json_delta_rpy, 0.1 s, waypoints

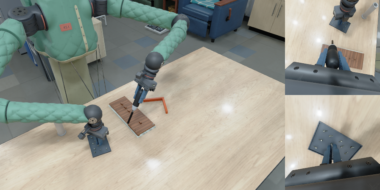R 719 -207 777, 0 0 -100, -90 -44 1, 6. L 750 33 964, 0 -51 -86, -100 1 -1, 32. Base. Camera 1422 -450 1693, -61 46 -65, 62 78 -2

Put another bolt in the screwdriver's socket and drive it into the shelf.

{"right": {"position": {"x": 0.1, "y": 0.1, "z": -2.0}, "grip": 0.07}, "left": {"position": {"x": 0.0, "y": 0.5, "z": 0.7}, "rotation": {"roll": -0.7, "pitch": -0.2, "yaw": 0.1}, "grip": 0.00}, "base": {"forward": 0.0, "left": -0.4, "turn_left": 0.0}}
